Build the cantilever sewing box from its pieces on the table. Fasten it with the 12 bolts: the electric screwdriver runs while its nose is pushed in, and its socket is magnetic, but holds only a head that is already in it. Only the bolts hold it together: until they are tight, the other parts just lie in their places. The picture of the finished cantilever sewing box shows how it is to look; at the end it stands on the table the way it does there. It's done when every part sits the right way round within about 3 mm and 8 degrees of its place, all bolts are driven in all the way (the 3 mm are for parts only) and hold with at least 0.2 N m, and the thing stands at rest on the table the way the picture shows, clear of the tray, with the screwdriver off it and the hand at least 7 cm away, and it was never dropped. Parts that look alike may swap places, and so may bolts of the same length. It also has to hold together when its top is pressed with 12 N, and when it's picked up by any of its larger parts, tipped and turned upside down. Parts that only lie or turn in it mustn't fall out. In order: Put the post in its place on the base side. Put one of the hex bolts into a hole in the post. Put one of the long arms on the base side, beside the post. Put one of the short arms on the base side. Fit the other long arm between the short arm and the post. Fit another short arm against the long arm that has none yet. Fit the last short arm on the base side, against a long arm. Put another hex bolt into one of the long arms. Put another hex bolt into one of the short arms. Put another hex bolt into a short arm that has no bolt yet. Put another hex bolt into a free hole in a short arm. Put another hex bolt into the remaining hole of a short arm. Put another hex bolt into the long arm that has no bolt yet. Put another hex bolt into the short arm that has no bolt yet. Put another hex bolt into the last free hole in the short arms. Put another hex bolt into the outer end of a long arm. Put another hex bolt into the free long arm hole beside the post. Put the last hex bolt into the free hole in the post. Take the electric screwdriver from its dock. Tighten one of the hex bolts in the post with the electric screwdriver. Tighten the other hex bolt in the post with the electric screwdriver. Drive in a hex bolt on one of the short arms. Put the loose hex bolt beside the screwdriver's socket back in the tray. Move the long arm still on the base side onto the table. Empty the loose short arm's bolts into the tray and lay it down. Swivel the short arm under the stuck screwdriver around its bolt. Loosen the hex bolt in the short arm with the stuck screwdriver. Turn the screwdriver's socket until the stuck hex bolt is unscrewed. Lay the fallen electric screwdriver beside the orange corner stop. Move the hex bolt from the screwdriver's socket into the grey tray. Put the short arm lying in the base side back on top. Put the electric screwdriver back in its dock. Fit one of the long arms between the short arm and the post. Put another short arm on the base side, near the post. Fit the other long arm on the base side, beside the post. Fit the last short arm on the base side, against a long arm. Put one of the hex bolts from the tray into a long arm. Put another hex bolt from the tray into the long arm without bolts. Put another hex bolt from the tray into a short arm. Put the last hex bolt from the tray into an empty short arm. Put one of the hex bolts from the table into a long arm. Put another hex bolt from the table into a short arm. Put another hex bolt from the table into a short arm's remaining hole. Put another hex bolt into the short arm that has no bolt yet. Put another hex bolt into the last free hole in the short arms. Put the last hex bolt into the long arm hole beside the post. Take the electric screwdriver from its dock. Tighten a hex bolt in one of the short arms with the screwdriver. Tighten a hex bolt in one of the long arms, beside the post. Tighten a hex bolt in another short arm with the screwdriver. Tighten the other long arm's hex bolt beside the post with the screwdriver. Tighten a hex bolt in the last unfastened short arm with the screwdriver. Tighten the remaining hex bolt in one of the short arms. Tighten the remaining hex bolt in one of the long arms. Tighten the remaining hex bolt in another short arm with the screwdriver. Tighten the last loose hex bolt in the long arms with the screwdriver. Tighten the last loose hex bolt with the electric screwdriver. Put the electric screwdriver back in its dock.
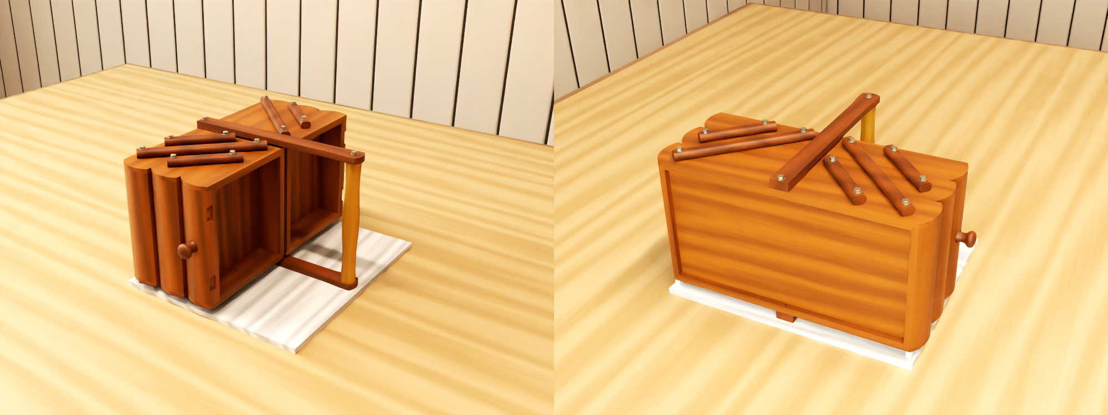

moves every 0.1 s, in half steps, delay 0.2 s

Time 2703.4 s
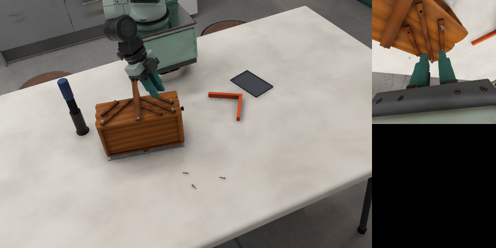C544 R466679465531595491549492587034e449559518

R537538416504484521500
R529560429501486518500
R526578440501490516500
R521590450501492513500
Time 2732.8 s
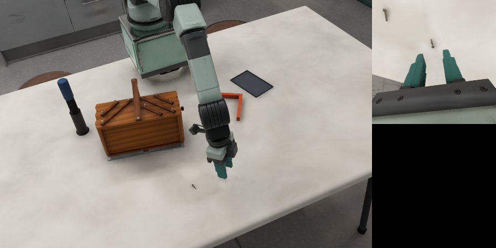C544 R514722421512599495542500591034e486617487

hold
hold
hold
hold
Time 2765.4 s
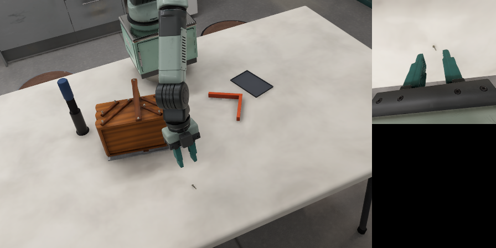C544 R486712421510598486586499552034e481601490

R512544475501480504500
R507534488500490503500
R503520494
R500508500
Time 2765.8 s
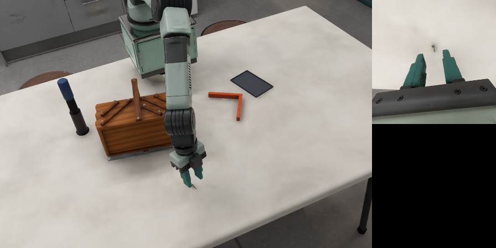C544 R489723415509599490575500566034e480615485

hold
hold
hold
hold
hold
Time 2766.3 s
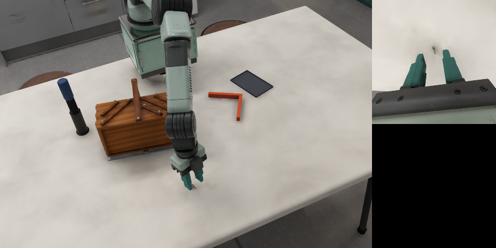C544 R489724415509599489576501566034e480615485

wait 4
R500504500500496500480
R501510501501490499500
R500516503501488499500
R500518503500490500500
R501516501500492500500
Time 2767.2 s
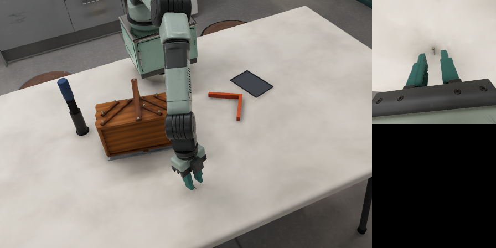C544 R489726415510599490572500570014e479617485

R500514500
R500512500
R500510500
R500506500
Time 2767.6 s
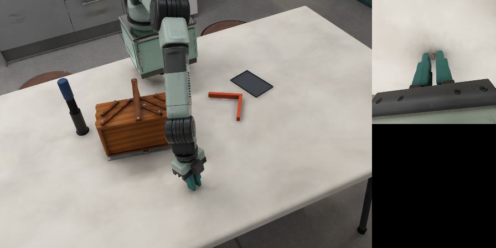C544 R489729415510599491569500572014e479619484

hold
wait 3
R500502500500500500486e486496497
hold
hold
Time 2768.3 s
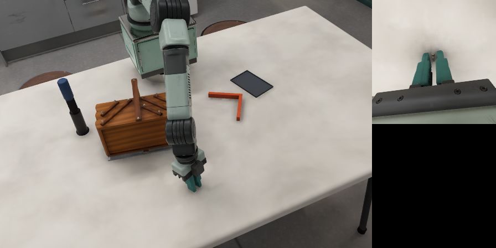C544 R489729415510599491569500572014e477620483

hold
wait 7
R501500501
R501490501
R503478500500502500500
